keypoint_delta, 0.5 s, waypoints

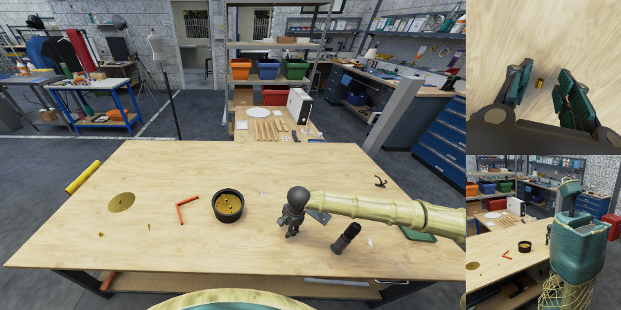R 255 744 398, 3 100 1, -25 0 97, 44. Base. Camera 794, 0 61 79, 100 0 0

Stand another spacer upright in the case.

R500530500494500519504500481
